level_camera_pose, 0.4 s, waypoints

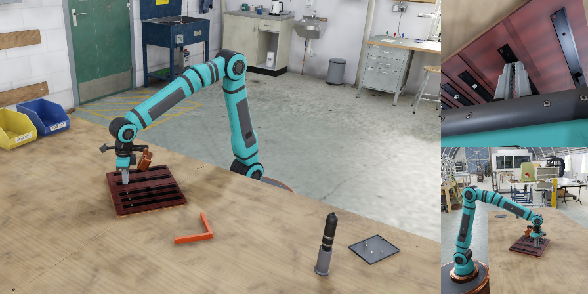R -348 820 1383, -2 100 3, -6 -3 100, 6. Base. Camera 858, 2 43 90, 100 -5 0
R413705596498600503494497600006 B500500500

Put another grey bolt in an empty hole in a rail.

R413705596497600503472497596006
